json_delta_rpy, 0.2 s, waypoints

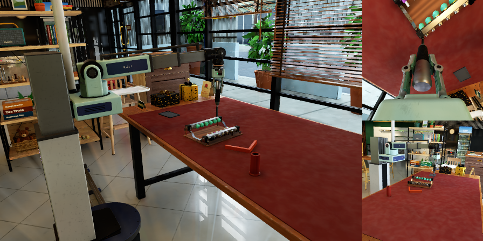R 759 -143 230, -5 -3 -100, -88 47 3, 29. Base. Camera -264 -1492 593, 46 83 -31, 87 -50 -4

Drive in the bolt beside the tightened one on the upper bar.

{"arm": {"position": {"x": -0.4, "y": 0.2, "z": -5.9}, "grip": 0.00}, "base": {"forward": 0.1, "left": 0.1, "turn_left": 0.0}}
